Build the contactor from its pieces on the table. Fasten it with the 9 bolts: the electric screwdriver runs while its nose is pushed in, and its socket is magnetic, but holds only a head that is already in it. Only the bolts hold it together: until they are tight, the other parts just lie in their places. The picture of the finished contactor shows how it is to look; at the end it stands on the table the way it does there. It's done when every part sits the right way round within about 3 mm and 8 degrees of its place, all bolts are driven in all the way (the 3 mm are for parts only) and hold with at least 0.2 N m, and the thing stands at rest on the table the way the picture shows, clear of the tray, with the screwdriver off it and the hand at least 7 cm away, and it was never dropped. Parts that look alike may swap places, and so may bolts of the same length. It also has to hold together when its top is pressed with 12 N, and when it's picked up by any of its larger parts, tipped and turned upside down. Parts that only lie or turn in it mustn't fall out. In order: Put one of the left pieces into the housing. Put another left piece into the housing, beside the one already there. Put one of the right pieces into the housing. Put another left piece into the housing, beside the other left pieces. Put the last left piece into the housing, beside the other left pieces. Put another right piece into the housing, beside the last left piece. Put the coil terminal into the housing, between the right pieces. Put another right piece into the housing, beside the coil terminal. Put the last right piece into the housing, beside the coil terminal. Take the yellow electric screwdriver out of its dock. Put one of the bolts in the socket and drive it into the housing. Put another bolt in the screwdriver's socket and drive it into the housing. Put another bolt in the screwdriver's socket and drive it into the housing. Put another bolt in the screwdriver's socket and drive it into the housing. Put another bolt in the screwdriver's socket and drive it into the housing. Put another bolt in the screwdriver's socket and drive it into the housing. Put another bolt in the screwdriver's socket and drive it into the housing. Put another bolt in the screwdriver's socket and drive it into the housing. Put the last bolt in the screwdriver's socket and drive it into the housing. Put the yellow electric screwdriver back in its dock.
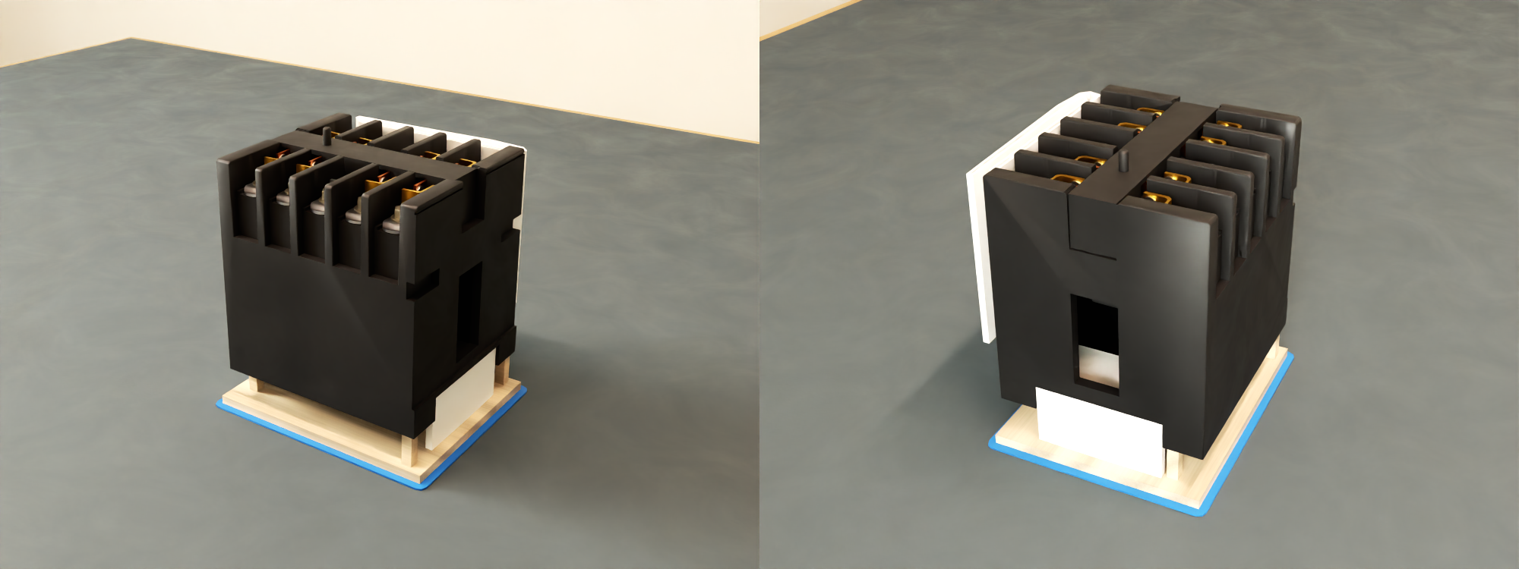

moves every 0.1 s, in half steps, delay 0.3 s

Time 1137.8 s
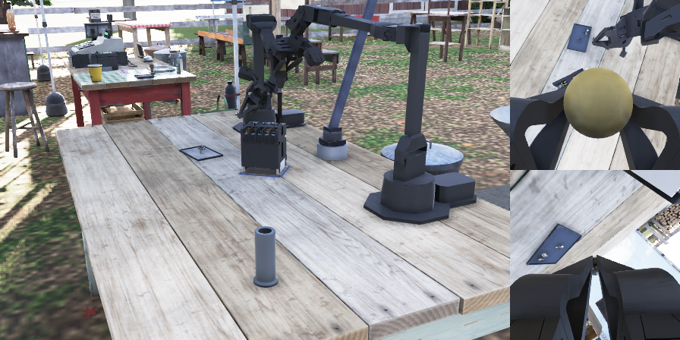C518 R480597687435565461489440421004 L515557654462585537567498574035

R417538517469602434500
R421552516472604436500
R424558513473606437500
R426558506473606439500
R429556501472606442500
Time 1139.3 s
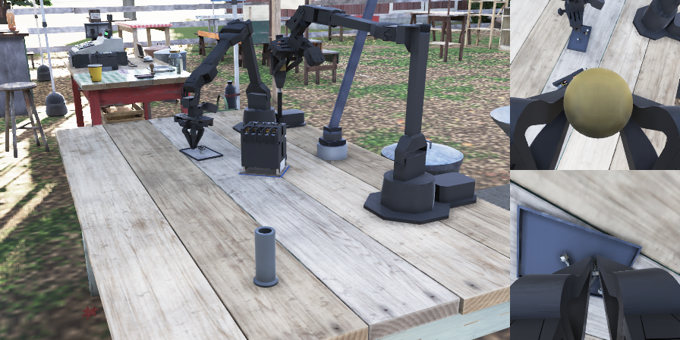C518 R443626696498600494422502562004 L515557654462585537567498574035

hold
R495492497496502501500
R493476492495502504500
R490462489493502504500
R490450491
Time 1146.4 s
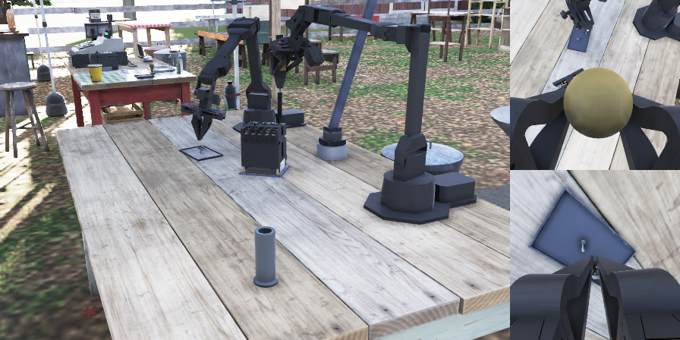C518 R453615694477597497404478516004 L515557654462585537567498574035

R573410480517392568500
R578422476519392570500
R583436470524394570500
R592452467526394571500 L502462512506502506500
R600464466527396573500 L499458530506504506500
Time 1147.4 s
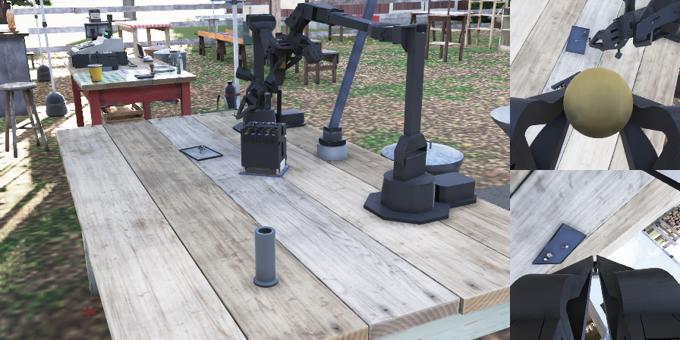C518 R487596685435559451517449416004 L515554659464585538569498572035

R640478489506414568500 L522434564508512504500
R627482489503424560500 L515448539
R607486487500436551500
R568484471497454535500
R532482458
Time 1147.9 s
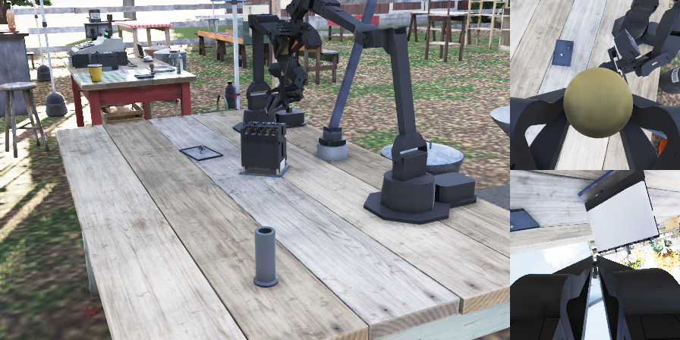C518 R513593682453537420580480444004 L518546674468585541575497566035

R506482454
R494480456495496504500
R494480468
hold
hold
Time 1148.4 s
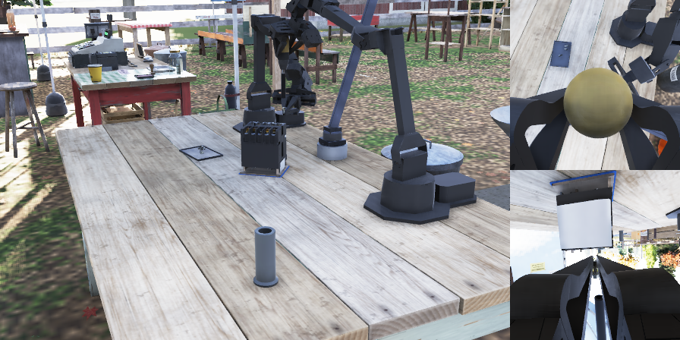C518 R521592677465531412592493461004 L518546675468585541576497565035

hold
hold
hold
hold
hold
hold
hold
hold
hold
hold
hold
hold
hold
hold
hold
hold
hold
L503466501508500506500
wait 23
R501484491
hold
hold
hold
hold
hold
hold
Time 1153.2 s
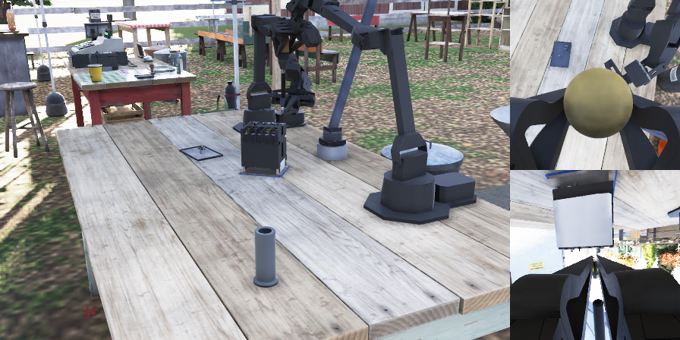C518 R520592675465531411592494462004 L518546675468585541576497565035

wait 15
L504470499
L501478497506502504500
L501490497503504503500
L503502497501504504500
L501508497501506502500
L499506498501504504500
L499500498501504504500
L497500499501502504500
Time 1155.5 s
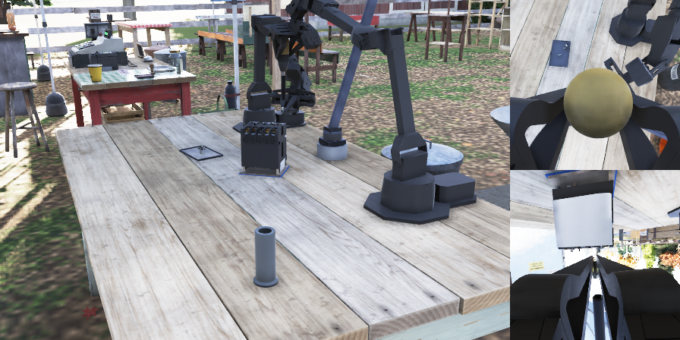C518 R520592675465530411592494462004 L518549676469586540577498564035

L496500501501502504500
L494498502
L495496504
L496490501503500503500
hold
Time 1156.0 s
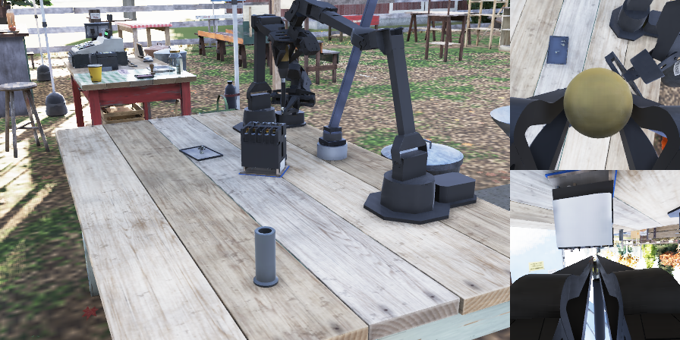C518 R520592675465531411592494462004 L518553676470587539578499563035

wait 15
R502482493494500496500 L498484501503502503500
R501484496493502492500 L500480500
R501484496492502490500
R501482496491502492500 L500482500503502503500
R501480496 L500486500
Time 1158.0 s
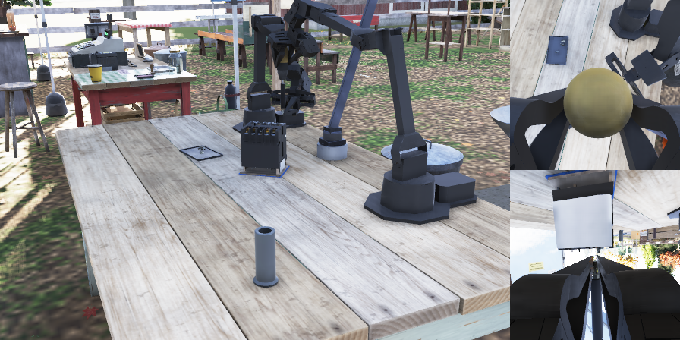C518 R520592675465531412592493462004 L518554676470587539578499563035

R501476496 L502488499503502501500
R501472496491502499500 L504494499
R498468494489502499500 L504502501502502499500
R498464494 L504508501499502498500
L506506500
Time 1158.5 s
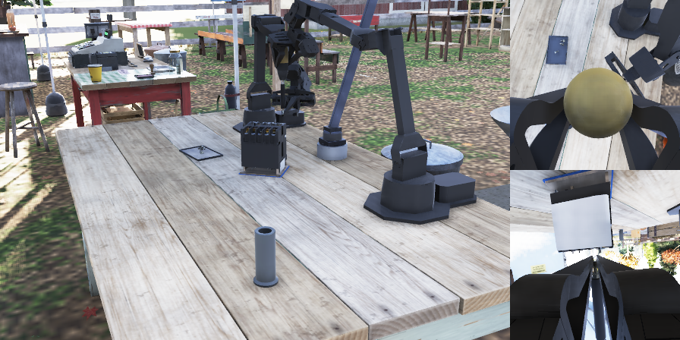C518 R521592675465531412591489461004 L518554676470587539578499562035

R500466494 L506502500
R500472494491500499500 L504496501502502499500
R500476494 L504492501503500501500
R501478496494500500500 L503488501503500503500
R501480496
L504486499
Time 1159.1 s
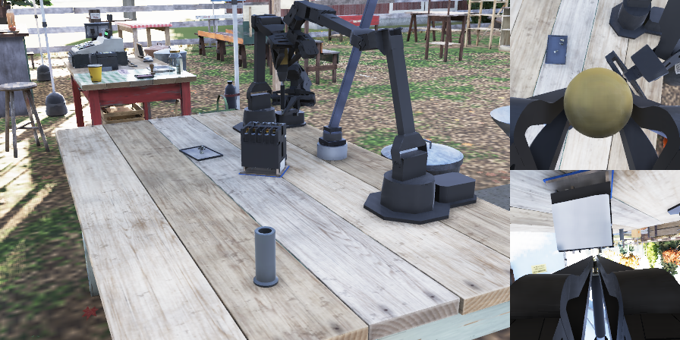C518 R520592675465531412591489460004 L518555677471587539579499562035

hold
L504486499
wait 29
R502476493494500500514
R502476493494500500511
hold
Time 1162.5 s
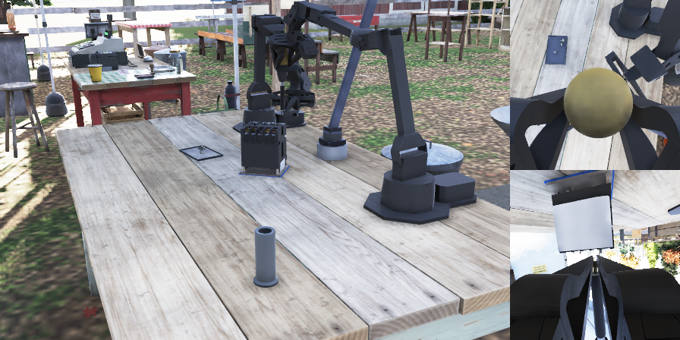C518 R520593676465531412591489460004 L517556677470587539579499562035

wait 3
R503478497
R506480504 L503482501
R507480515495500497500 L501478504
R510478530496502493500 L501470504508500504500
R506476538492508484500 L500456500508500506500
R487472532487524467500 L499438485513496506500
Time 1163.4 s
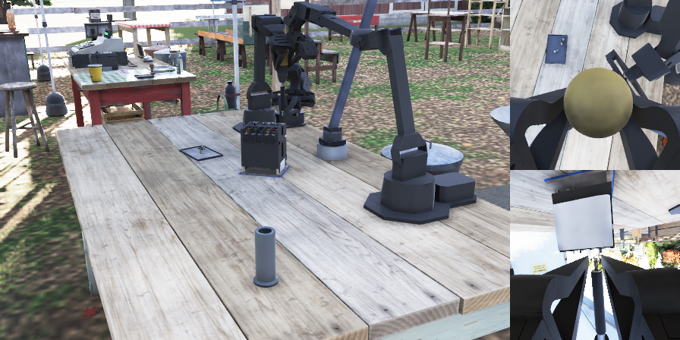C518 R520592676464531412591490460015 L517556677471588538579499562035

R462478519482540447500 L497428465513492508500
R435492507476558430500 L491430436516486509500
R417500498470570417503 L488434407516480511500
R410500495464580413500 L485456387516476511500
R408502497462582412500 L486474384514474510500
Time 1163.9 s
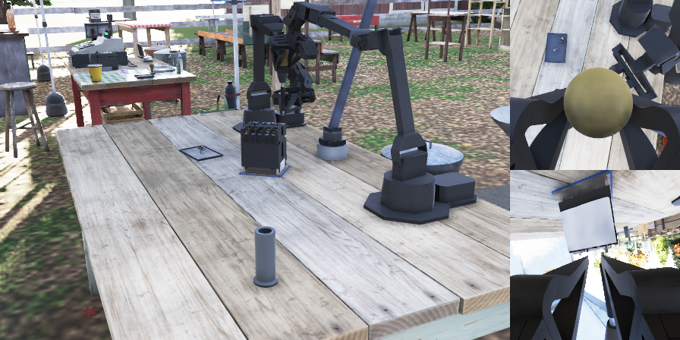C518 R518592681459534415582472449015 L517555675471588538578499563035

R413506498459584415495 L492484401511480509500
R416508501455586418500 L497482427511484509500
R421510503452588421500 L502476457
R426512506452590426500
R429512507449592429500
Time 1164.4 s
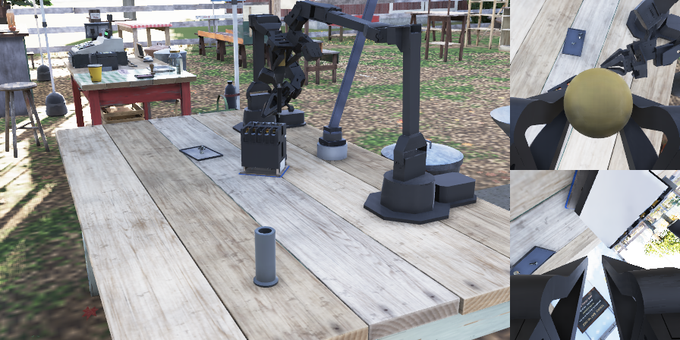C518 R501595682442547434517427434013 L515555657463585537568498573035

R431514508447592431500
R434514510447594436503
R438516510447596438500
R444518508447598442496 L502464493
R446520510447602444495
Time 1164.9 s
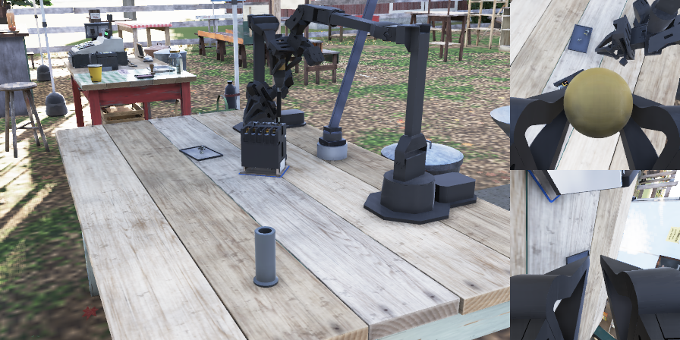C518 R487600685434561456445421473013 L515556654462585537567498575035

R451520510449604448500
R451520512448606452500
R455520511449606456500
R458518508450608458500
R460516505451608462500
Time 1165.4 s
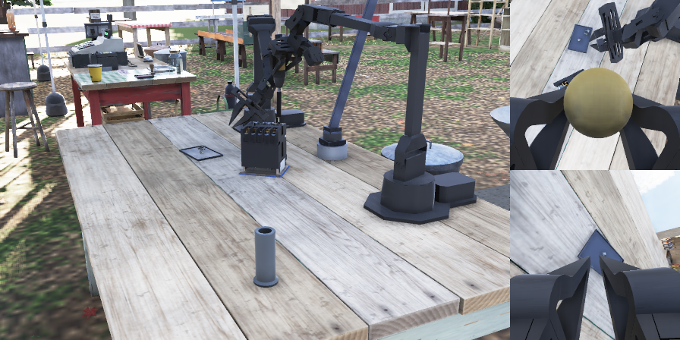C518 R476606689438575478425451545011 L515556654462585537567498575035

R461514503452610463503
R463512502452612465500
R465512501455612467496
R464510499456614469500
R465510497458614470500
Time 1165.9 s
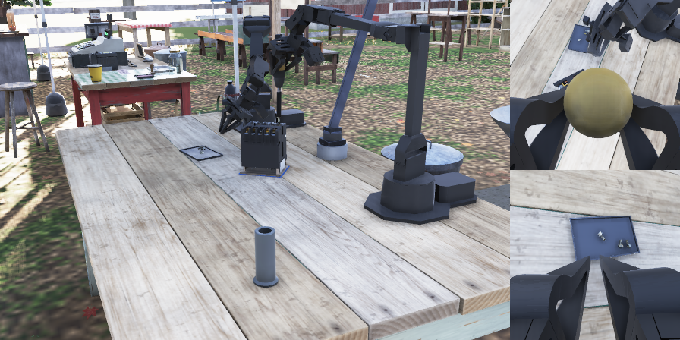C518 R468612692450586494473490596014 L515556654462585537567498575035

R466508493461616471500
R465506491463616472500
R465502489464618474500
R465502489466618475500
R464500487468618475500
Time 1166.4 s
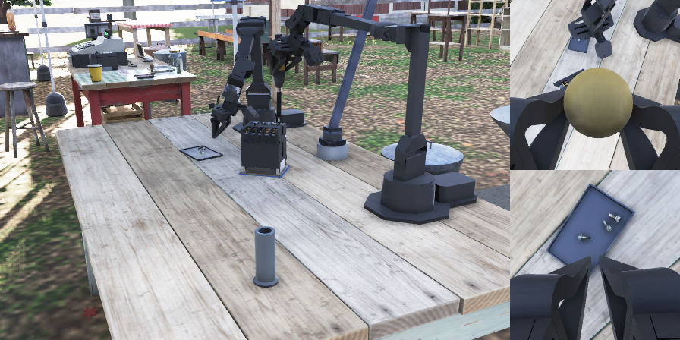C518 R462616694469595503550514585010 L515556654462585537567498575035

R463502485472616474500
R463506485477614474500
R463510485481606475500
R468510486487584479500
R474506486490560484500
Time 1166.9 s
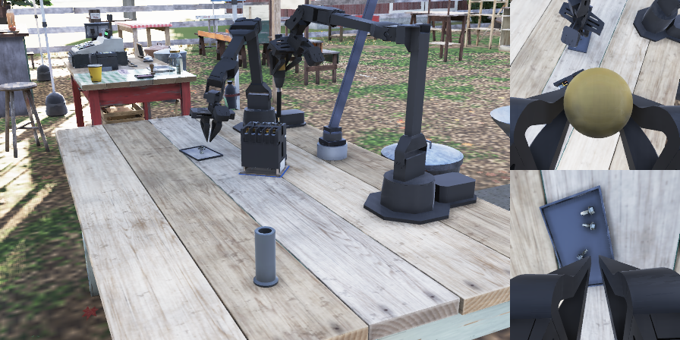C518 R456619693488599502598511519010 L515556654462585537567498575035

R483500487493534492500
hold
hold
hold
hold
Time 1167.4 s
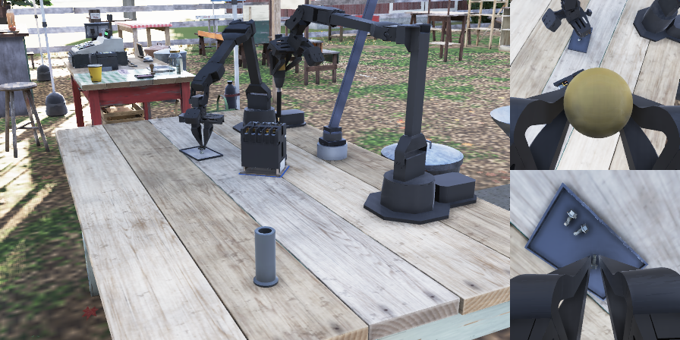C518 R452623693501600499596499471010 L515556654462585537567498575035

hold
hold
hold
hold
hold
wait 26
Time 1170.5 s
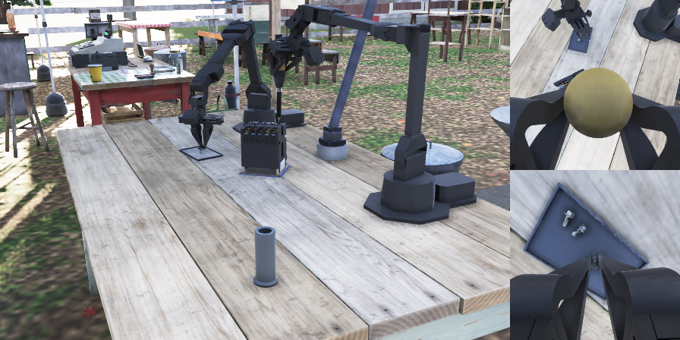C518 R452623693501600499595499470010 L515556653462585537566498575035

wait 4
L503466495
L503478495506500506500
L503490495506502504500
L501498497
L499498498503502503500
L496498499503500503500
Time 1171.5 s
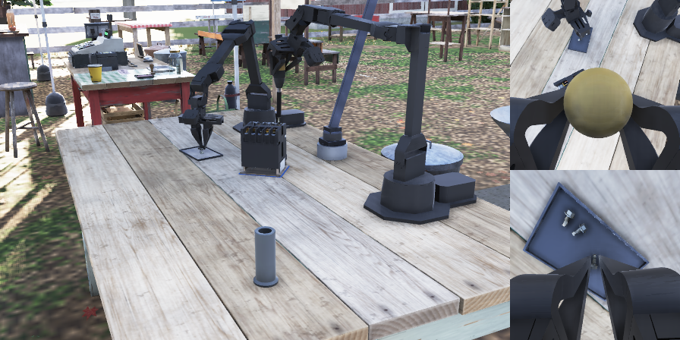C518 R452623692501600499595499470010 L515557653462585537566498575035

L494500502501500502500
L495504504500500500500
L495504504
L497500503
L496496501503500501500
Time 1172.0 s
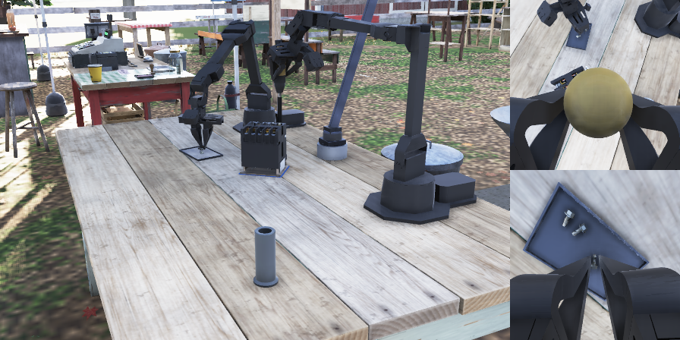C518 R452623692501600499595499470010 L515561654463586536567497574035

hold
hold
L496486501503500503500
hold
hold
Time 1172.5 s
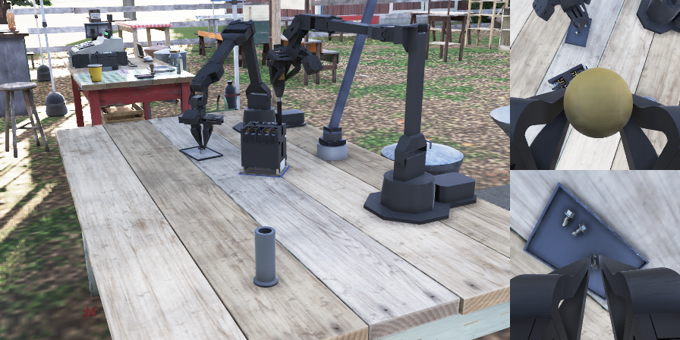C518 R452623692501600499595499470010 L514564654465587535567497574035

hold
hold
hold
hold
hold
hold
hold
hold
L497484505505498503500
L496482506
L496482508507498502500
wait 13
L497480505506498504500
hold
hold
hold
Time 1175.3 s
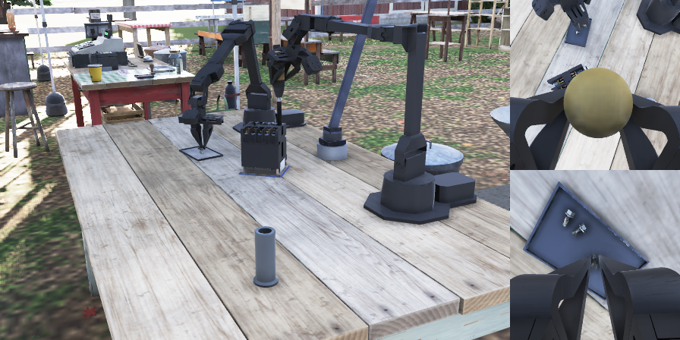C518 R452623692501600499595499470010 L514564654465587535567497574035

hold
hold
L499484504505500503500
L501490504503502501500
L501496502500502500500
L501502502
L503506501499502498500
L502510499497502497500
L502512499
L502512499
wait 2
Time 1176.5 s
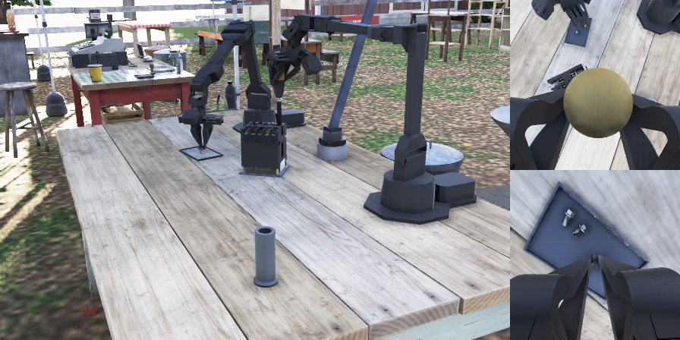C518 R452623692501600499595499470010 L514564654465587535567497574035

hold
L501510497
L501512497
hold
L502512499
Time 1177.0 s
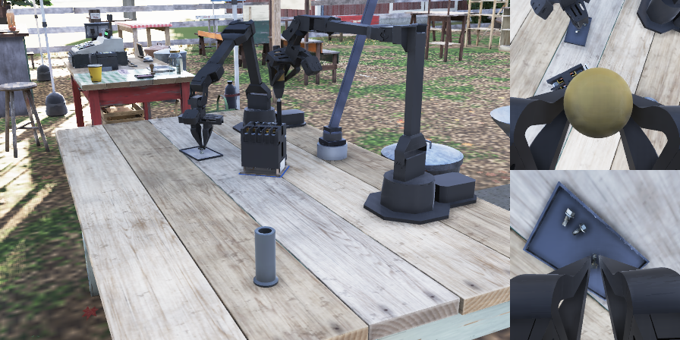C518 R452623692501600499595499470010 L514565654465587535567497574035

L502512499497500497500
hold
hold
hold
L502510499
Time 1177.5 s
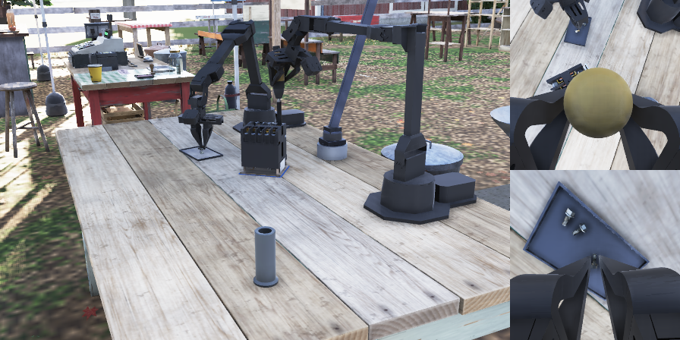C518 R452623692501600499595499470010 L514565654466587535567497574035

hold
hold
L502510499
L502512499
hold
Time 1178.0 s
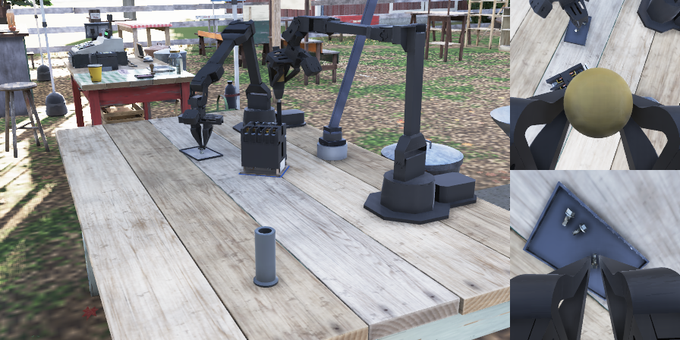C518 R452623692501600499595499470010 L514565655466587534567497574035

hold
hold
hold
L502512499497500497500
hold
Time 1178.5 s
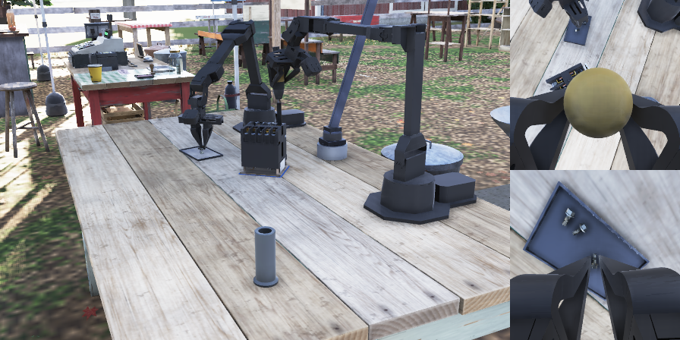C518 R452623692501600499595499470010 L514565655466587534567497574035

hold
hold
hold
hold
hold
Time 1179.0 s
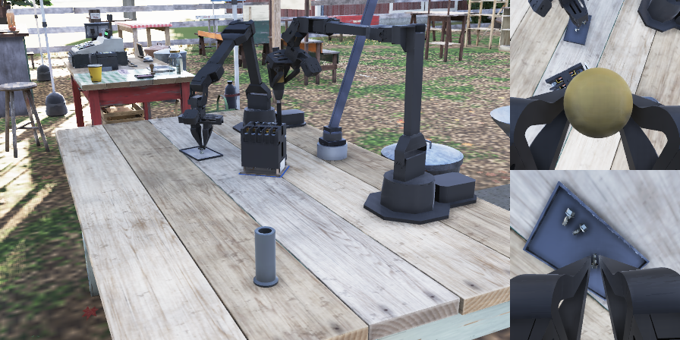C518 R452623692501600499595499470010 L514566655466588534567497574035

hold
hold
hold
hold
hold
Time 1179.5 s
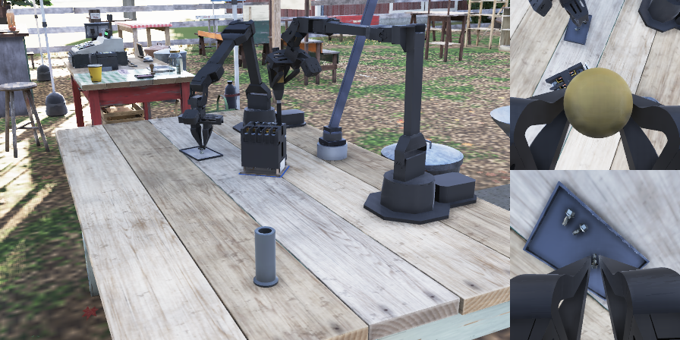C518 R452623692501600499595499470010 L514566655466588534567497574035

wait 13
L502504499499500498500
L502498499
L500490500503500501500
L499480503503500503500
L499470504506500504500
L497460505
L497450505
L497438505
L499426503508498506500
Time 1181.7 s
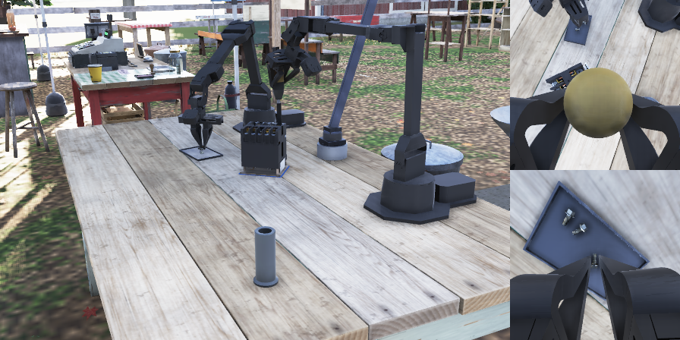C518 R452623692501600499595499470010 L514565655466588534567497575035

L501424502
L499436503
L499448503
L499458503
hold
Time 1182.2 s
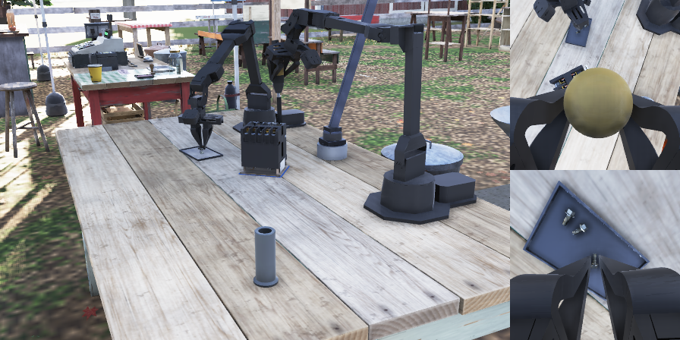C518 R452623692501600499595499470010 L514559655466588534566497575035

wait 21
R496490493
R497498497498500501500
R499506498498498501500
R500514500
R501518502498496501500
R500518500
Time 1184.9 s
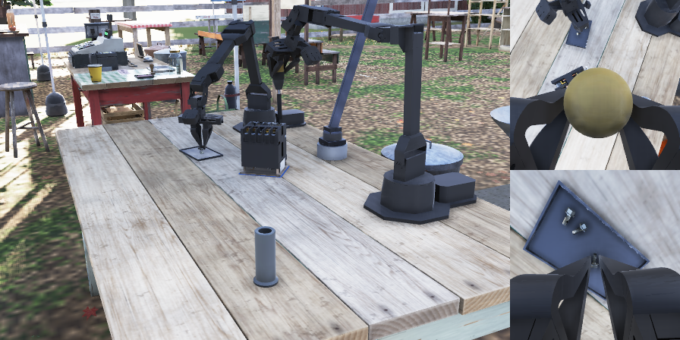C518 R452623692501600499595499470010 L514558654466588534566497575035

R500516500
R497512499
R497506499
R497502499
R497500499498500501491
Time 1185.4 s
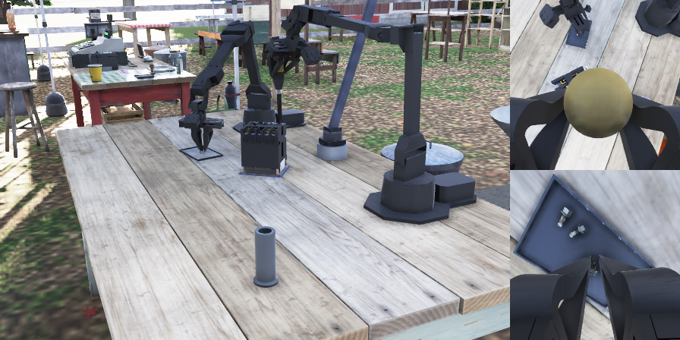C518 R452628693501600499596499471010 L514558654466588534566497575035

hold
hold
hold
hold
hold
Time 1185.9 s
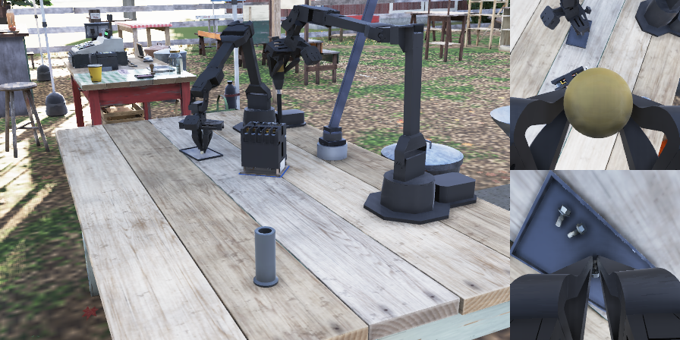C518 R452628692501600498596498472004 L514558654466588534566497575035

hold
hold
hold
hold
hold
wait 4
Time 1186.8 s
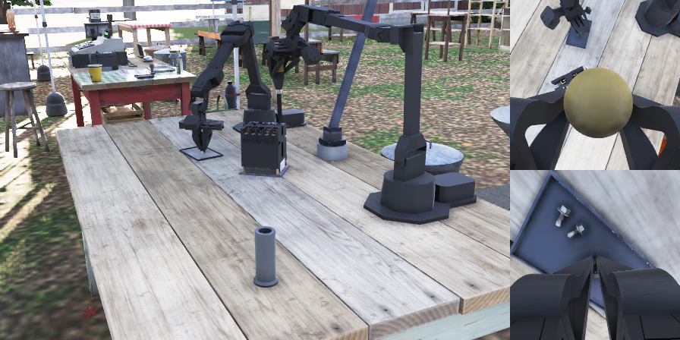C518 R452628692501600498596498472003 L514558655466588534566497575035

hold
hold
hold
hold
hold
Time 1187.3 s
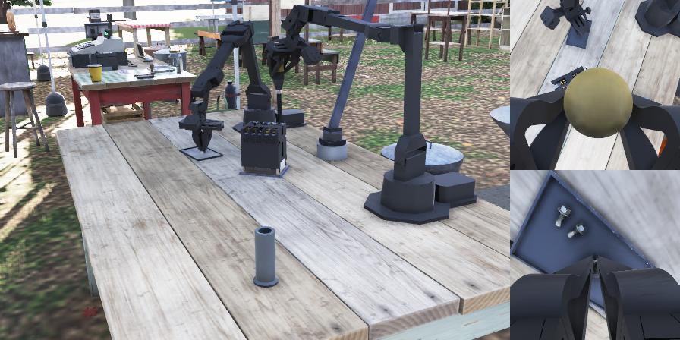C518 R452628692501600498596498472003 L514558655466588534566497575035

R497496499
R496478493497500503500 L499470503
R496456489493498504500 L497472503
R498438488492488507500 L497474503
R504422486493470511500
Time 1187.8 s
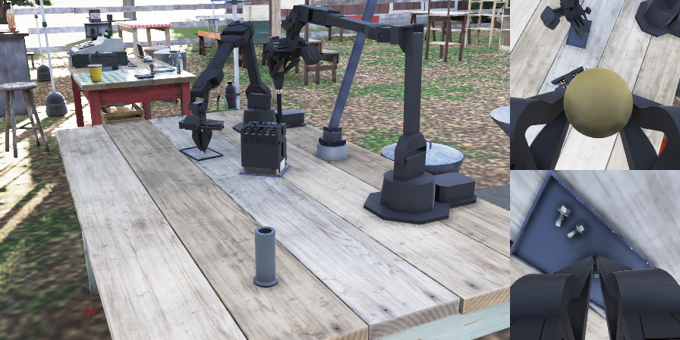C518 R452628692501600498596499472004 L514558655466588534566497575035

R513424489498442518500
R525436494504418524500 L499474503
R532450495510398528500
R536462501514388529500
R537468502520382529500
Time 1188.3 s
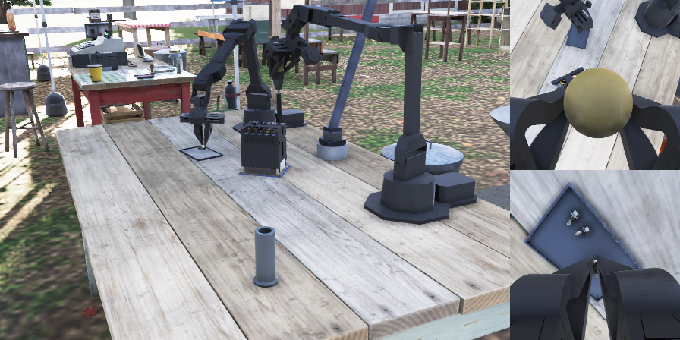C518 R453621693496600500600504496004 L514558655466588534566497575035

R532468502523382530500
R529466499525380530500
R529464499527382529500
R528462497529382530500
R528458495530384532500
